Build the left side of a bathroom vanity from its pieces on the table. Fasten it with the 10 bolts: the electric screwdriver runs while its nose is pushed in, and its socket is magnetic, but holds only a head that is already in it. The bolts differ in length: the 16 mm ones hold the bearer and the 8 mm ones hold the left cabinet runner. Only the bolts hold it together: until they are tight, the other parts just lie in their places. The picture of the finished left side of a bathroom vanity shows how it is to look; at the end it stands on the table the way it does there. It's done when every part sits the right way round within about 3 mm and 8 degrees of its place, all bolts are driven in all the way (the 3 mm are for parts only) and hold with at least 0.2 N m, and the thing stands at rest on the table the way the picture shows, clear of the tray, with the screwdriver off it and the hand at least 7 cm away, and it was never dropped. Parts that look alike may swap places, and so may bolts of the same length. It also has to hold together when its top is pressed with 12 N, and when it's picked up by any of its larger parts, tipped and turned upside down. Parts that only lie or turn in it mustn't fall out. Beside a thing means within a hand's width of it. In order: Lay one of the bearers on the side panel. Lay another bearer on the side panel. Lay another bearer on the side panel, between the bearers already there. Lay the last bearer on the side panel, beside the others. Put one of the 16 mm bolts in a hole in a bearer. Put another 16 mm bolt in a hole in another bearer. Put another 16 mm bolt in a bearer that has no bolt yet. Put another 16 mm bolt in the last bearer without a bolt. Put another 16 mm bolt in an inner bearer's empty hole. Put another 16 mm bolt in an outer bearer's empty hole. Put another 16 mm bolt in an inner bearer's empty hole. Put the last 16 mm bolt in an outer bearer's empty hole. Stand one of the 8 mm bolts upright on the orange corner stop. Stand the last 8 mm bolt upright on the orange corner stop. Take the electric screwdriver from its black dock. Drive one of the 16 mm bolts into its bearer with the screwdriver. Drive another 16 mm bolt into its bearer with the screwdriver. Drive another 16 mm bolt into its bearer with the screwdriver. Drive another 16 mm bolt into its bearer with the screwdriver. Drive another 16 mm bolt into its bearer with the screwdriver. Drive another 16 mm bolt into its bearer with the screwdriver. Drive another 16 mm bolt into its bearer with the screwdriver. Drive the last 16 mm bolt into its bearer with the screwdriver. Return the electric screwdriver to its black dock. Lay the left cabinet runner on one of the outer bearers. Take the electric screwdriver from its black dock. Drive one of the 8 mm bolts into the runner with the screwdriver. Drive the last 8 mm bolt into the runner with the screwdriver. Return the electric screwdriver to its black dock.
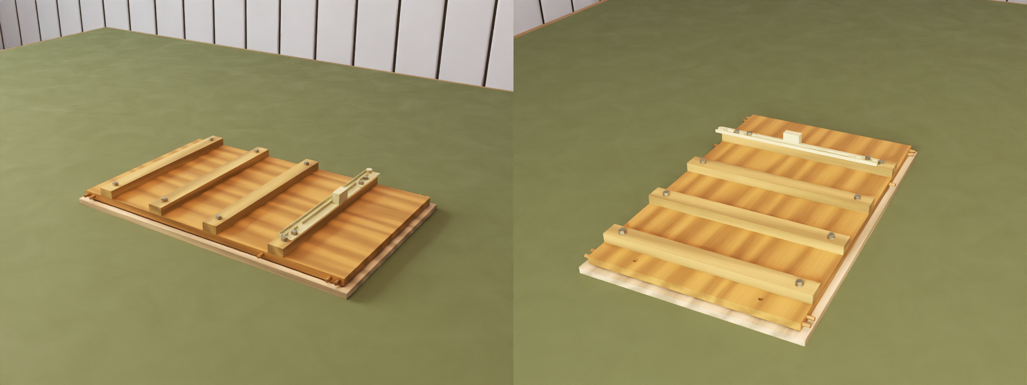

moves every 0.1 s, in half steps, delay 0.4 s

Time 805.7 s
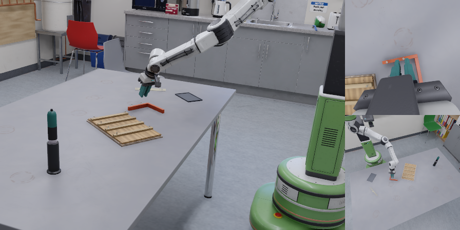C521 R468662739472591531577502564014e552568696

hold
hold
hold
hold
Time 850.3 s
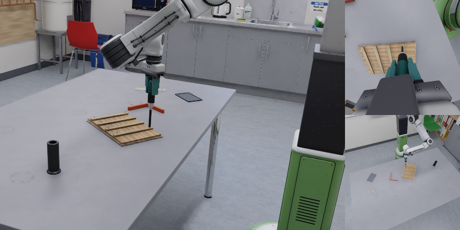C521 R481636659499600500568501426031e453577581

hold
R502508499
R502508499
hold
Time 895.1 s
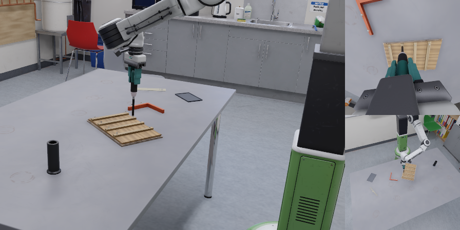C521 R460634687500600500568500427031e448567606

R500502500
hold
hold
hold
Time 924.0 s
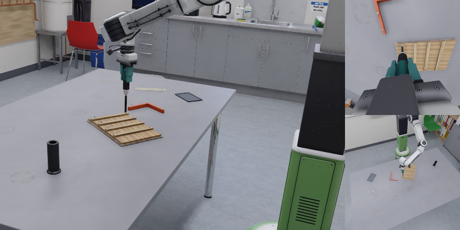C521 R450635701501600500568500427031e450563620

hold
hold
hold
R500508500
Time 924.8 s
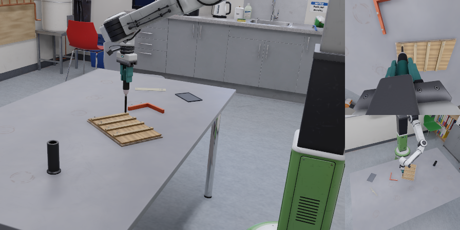C521 R450636701501600500568500427031e450563620

hold
hold
hold
hold
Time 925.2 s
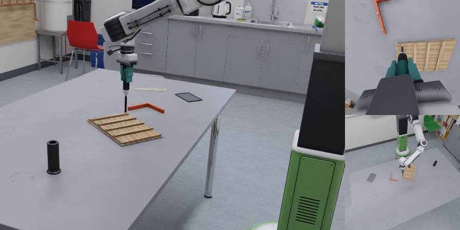C521 R450636702501600500568499427031e450563620

R500508497
hold
hold
R500508500e498498501
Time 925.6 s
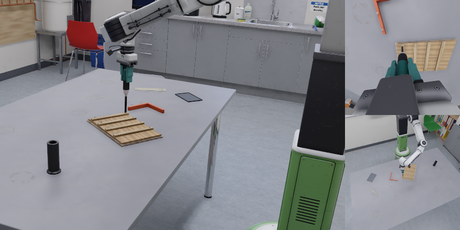C521 R450636702501600500568499427031e450563620

hold
hold
hold
hold
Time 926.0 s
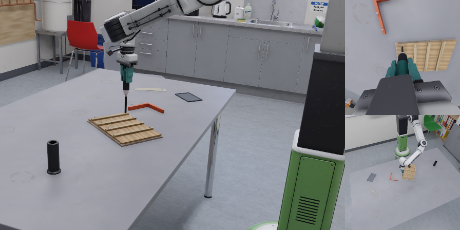C521 R450636701500600500568500427031e450563620

hold
hold
hold
hold
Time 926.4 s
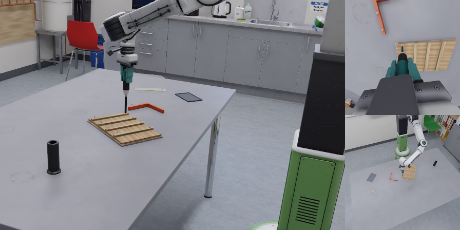C521 R450636701500600500568500427031e449562620

hold
R499508498
hold
hold
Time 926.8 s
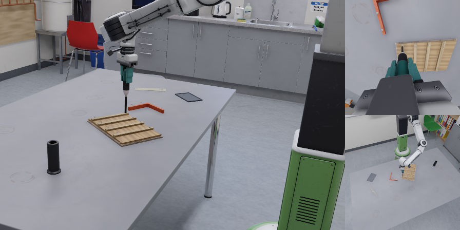C521 R450636701500600500568500427031e449563620

R499508498
hold
hold
hold
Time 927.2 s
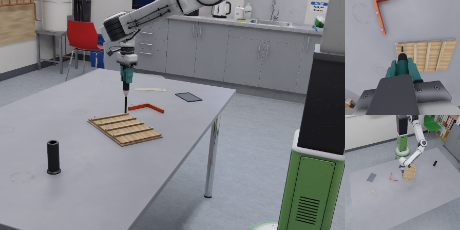C521 R450636701501600500568500427031e450563620

hold
hold
hold
hold
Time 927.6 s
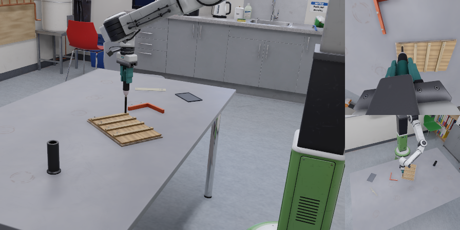C521 R450637701501600500569500427031e450563620

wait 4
R499504498
R499500498
R499496498
hold
hold
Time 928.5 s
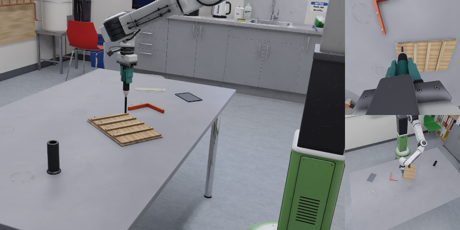C521 R450636701501600500568500427031e450563620

hold
hold
hold
hold
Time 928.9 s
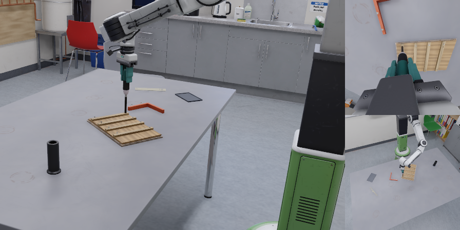C521 R450636701501600500568500427031e449563620

hold
hold
hold
hold
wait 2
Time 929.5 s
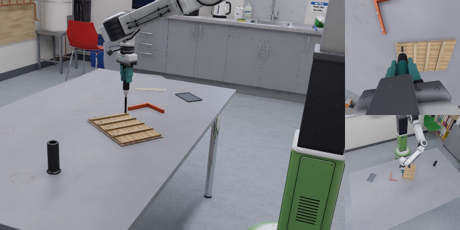C521 R450636701501600500568500427031e449563620

hold
hold
hold
hold
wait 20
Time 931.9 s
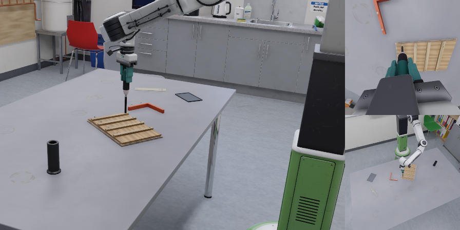C521 R450636701501600500568500427031e449563620

hold
hold
hold
hold
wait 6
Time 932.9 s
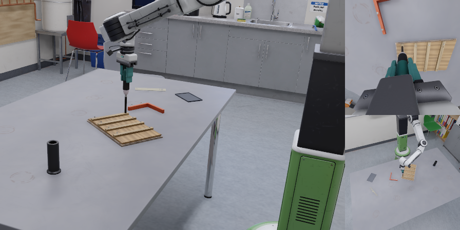C521 R450636701501600500568500427031e449563620

hold
hold
hold
hold
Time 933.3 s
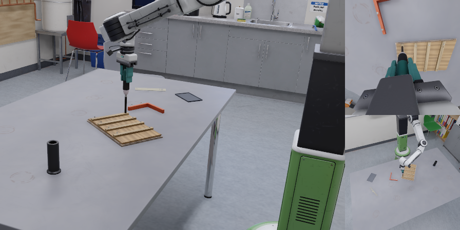C521 R450636701501600500568500427031e449563620

hold
hold
hold
hold
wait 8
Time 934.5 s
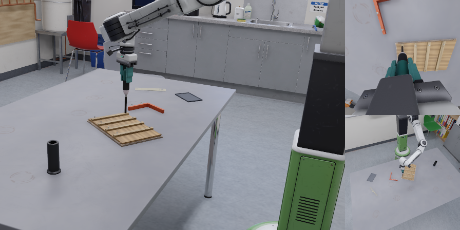C521 R450636701501600500568500427031e449563620

hold
hold
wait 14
R498500501
R496498498502500499500
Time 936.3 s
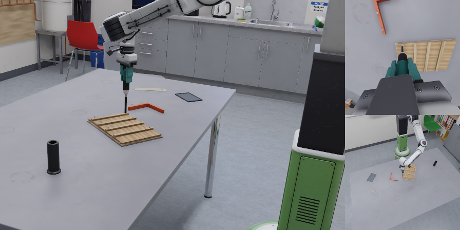C521 R450636701501600500568500427031e449563620

R488496492506500492500
R480496486511500488500
R481498485511500488500
R481498485511500488500
R481500485509500486500
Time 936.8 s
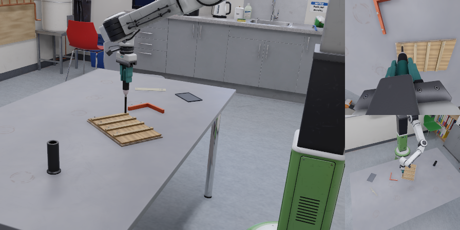C521 R449636701504600502568499427031e449563618

R481500485511500485500
R481502485511500485500
R480504483511500485500
R480506483511500485500
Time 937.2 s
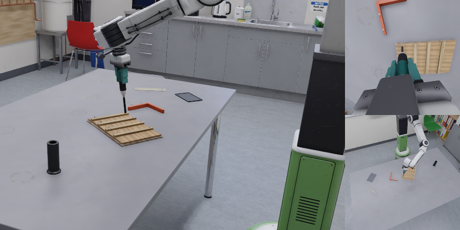C521 R444636697514598511568498427031e449567610

R480506486509500486500
R480506486508500488500
R482506489508500491500
R491502492
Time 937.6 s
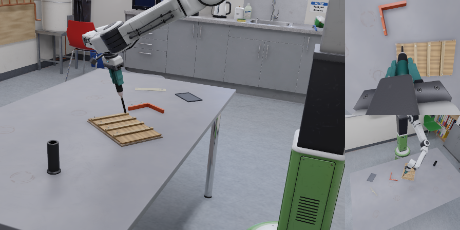C521 R440637694526595519568497427031e450571605

R497498497
R497492500500500500500
R496484498500498500500
R492472497497498503500e488482495
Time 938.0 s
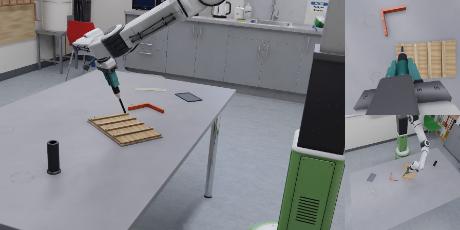C521 R437639692533591524568495427031e451573603

R485464489494496505500
R473464481488494510500
R464468473483492517500
R458470467481490521500
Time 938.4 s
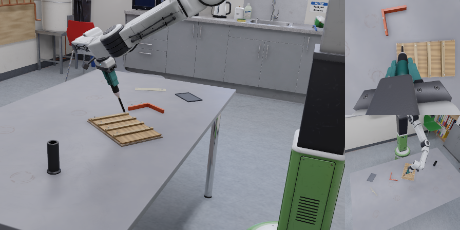C521 R436636691531592523568495427031e449571602

R456474464481488521500
R457478466481488521500e482462494
R459486472483488520500
R466498476486490517500
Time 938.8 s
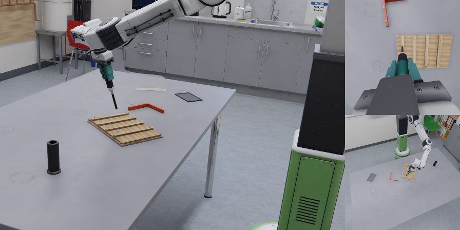C521 R429629686519597515573496432031e445564600

R476510481489494512500
R485516489494496508500
R492518494497498505500
R497512497
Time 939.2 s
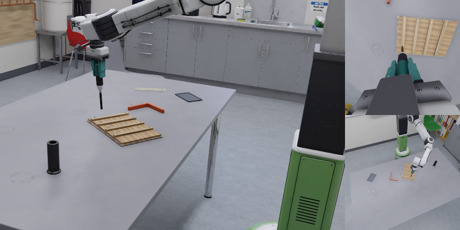C521 R420627680504600504579499439031e442558599

R500506500
hold
hold
R500496500
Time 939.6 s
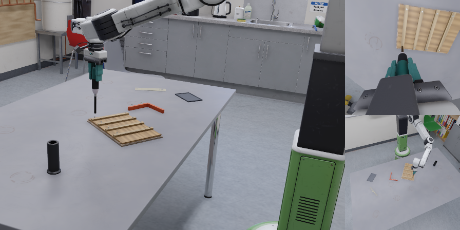C521 R418631678499600500580501440031e443559600

hold
hold
hold
hold
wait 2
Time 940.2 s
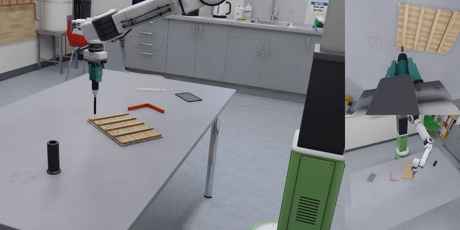C521 R418631678500600500580501440031e443559600

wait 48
R499498498
R499502496
R496506493
R499506496
R500506500
R501504502
R501502502
hold
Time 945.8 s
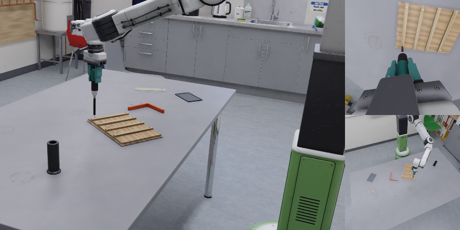C521 R417632677500600500580501440031e443559600

R501500502
R500500500
R502500499
R502500499
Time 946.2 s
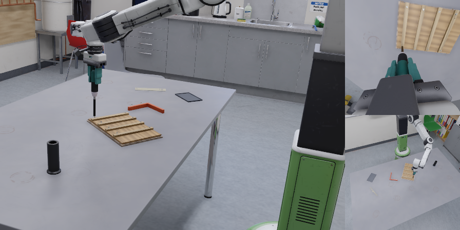C521 R417633678499600500580501440031e443560600

R500500497
R499500498
R500500500
R501500502
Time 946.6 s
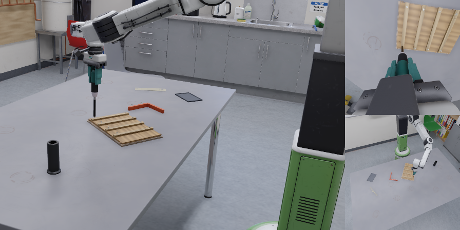C521 R417634677500600500580501440031e443560600

hold
hold
hold
hold
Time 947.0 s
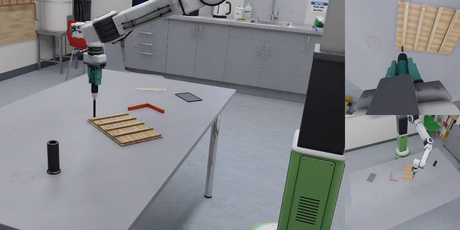C521 R417634677499600500580501440031e443560600

hold
hold
hold
hold
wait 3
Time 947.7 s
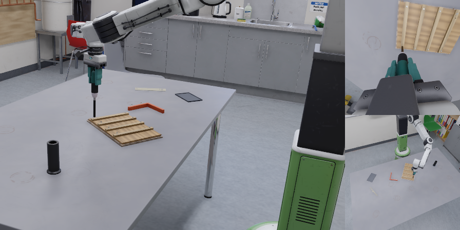C521 R417634677499600500580501440031e443560600

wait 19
R502500499
R502504499
R500506497
R500508497
R500508497
